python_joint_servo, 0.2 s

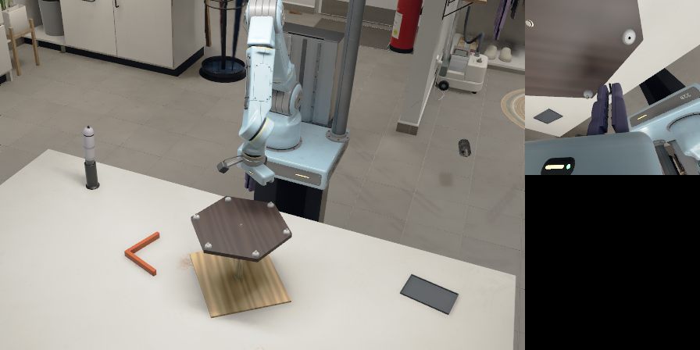R joints 3 27 16 118 -29 46 -138, 484 56 256, -3 -7 -100, -49 -87 8, 6. Torso joints 589. Base. Camera 1850 564 1266, -79 -27 -56, -36 93 6
arm.servo_j([0.051, 0.474, 0.272, 2.056, -0.512, 0.801, -2.410])
arm.gripper.move(0.006)
torso.move(0.589)
base.move(0.000, 0.000, 0.000)

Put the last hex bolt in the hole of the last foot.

arm.servo_j([0.156, 0.515, 0.281, 1.992, -0.493, 0.877, -2.537])
arm.gripper.move(0.000)
